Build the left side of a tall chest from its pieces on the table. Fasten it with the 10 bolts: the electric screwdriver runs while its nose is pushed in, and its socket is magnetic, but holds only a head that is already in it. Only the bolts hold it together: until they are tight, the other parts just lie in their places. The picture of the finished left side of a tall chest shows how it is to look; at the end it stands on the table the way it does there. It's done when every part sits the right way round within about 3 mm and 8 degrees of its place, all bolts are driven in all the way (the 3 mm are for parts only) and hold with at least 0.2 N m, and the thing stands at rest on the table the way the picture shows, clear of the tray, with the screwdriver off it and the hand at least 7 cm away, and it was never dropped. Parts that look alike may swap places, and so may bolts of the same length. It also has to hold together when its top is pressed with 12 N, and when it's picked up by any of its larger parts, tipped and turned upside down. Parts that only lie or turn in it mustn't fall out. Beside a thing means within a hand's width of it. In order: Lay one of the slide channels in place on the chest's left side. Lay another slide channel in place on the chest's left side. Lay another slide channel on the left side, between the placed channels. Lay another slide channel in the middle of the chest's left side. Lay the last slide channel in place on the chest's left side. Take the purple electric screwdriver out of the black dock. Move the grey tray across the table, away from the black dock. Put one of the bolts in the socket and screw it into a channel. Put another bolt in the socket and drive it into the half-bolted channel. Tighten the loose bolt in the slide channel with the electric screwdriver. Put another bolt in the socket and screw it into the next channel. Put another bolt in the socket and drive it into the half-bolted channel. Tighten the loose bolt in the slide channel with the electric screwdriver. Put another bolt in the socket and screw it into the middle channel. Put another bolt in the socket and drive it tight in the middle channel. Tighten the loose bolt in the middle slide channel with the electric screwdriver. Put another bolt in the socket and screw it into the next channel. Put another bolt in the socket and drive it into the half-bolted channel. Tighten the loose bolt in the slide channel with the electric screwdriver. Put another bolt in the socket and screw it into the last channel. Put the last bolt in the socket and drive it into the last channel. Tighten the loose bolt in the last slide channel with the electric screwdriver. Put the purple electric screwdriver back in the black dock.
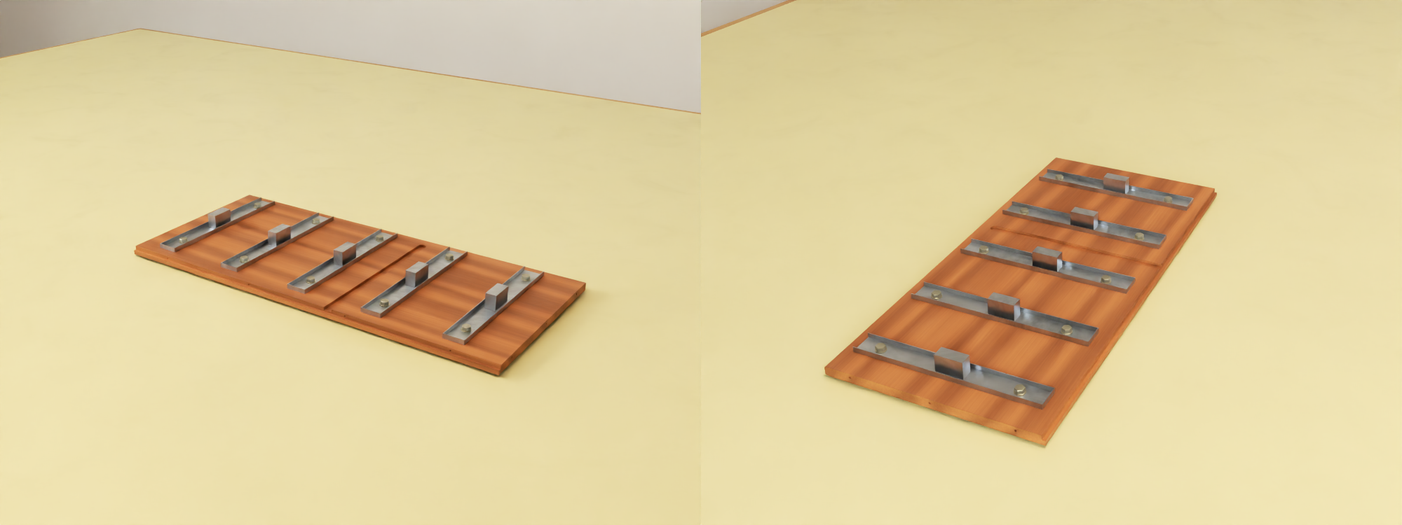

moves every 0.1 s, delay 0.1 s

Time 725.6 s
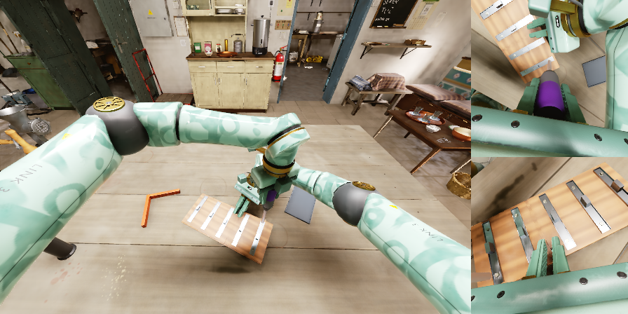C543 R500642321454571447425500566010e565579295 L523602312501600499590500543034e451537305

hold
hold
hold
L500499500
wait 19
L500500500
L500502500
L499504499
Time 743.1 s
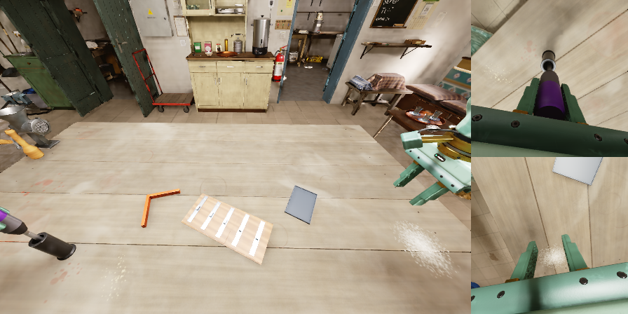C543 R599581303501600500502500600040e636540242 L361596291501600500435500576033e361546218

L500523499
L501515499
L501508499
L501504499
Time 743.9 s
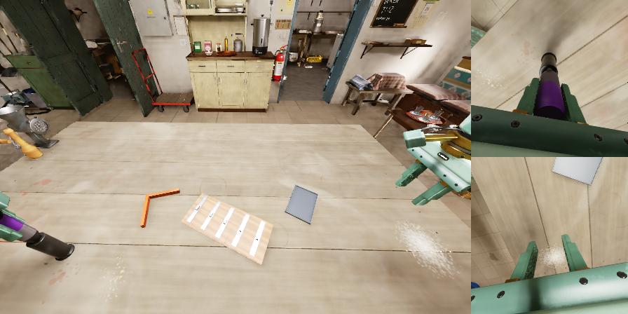C543 R599580303501600500502500600040e636540241 L361605290501600500435500576033e361546217

hold
L500499500
hold
L500500500
L500503500
L501504500
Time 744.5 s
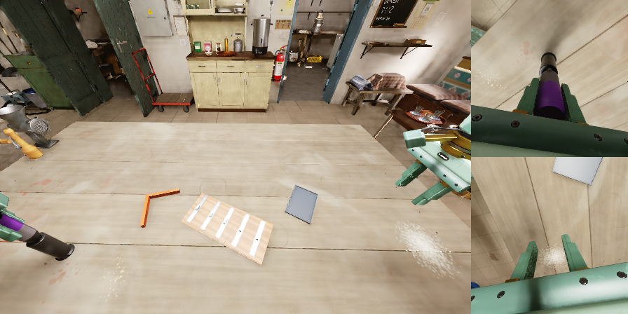C543 R599580303501600500502500600040e636540241 L361605290501600501435500576033e361546217

L500497500
hold
hold
hold
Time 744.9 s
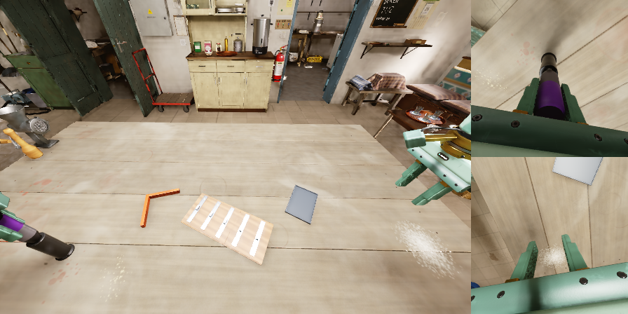C543 R599580303501600500502500600040e636540241 L361605290501600501435500576033e361546217

hold
hold
hold
L500499500500500500527
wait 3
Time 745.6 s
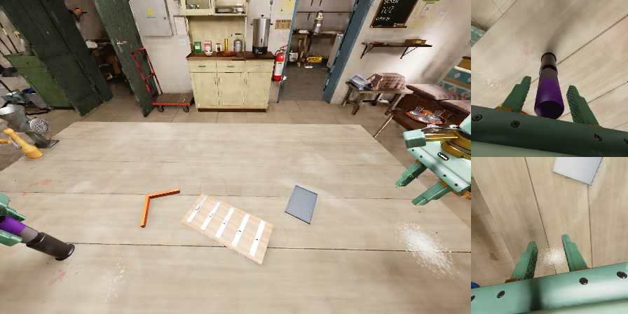C543 R599580303501600500502500600040e636540241 L361605290501600501435500576060e361546217

L500498499
L500494500
L500486500500500500510
L500476500
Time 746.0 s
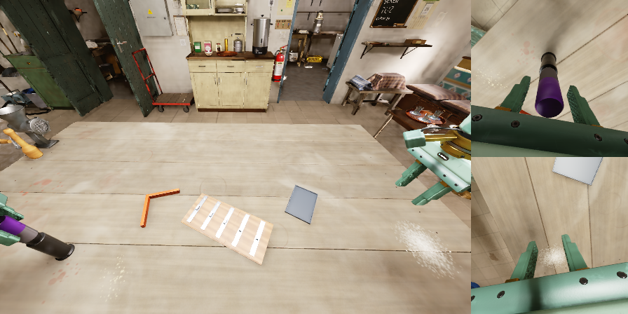C543 R599580303501600500502500600040e636540241 L361603290501600501435500576060e361546217

L501469500500500500509
L501466500
L501469499
L501478499
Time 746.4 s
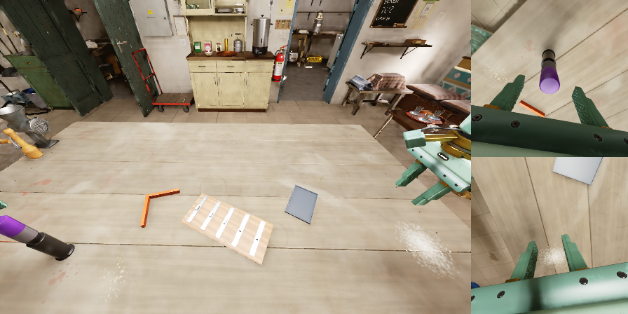C543 R599580303501600500502500600040e636540241 L361590290501600501435499576078e361544217

L501487499
hold
L500498500500500500505
hold
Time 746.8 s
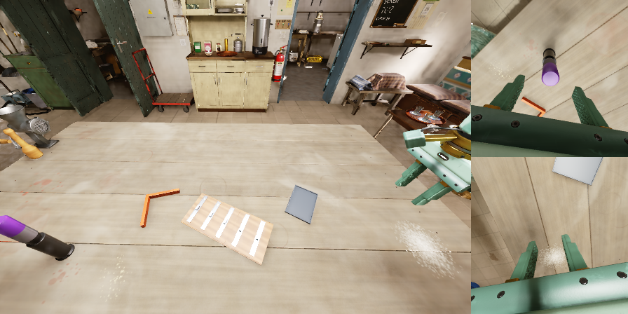C543 R599580303501600500502500600040e636540241 L361585290501600501435500576078e361543218

hold
L500500500500500500497
hold
hold
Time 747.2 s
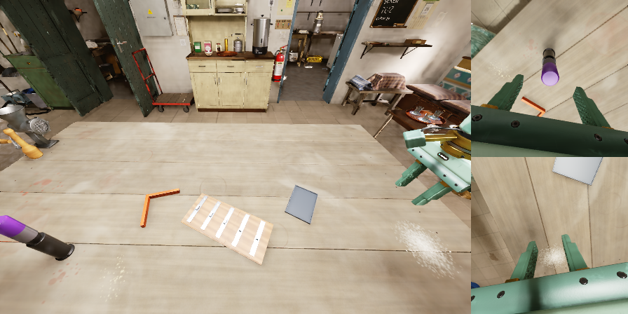C543 R599580303501600500502500600040e636540241 L361585290501600501435499576080e361543218

L500500499
hold
hold
hold
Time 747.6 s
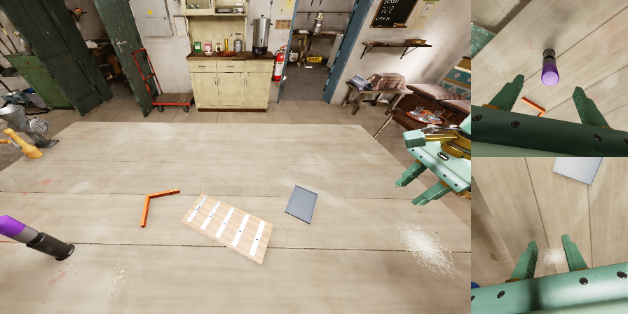C543 R599580303501600500502500600040e636540241 L361585290501600501435499576080e361543218

hold
hold
hold
hold
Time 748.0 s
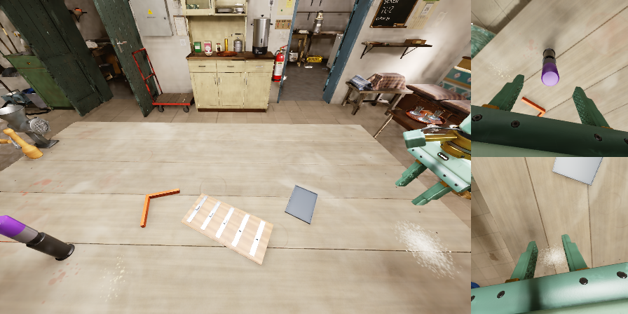C543 R599580303501600500502500600040e636540241 L361585290501600501435499576080e361543218

done
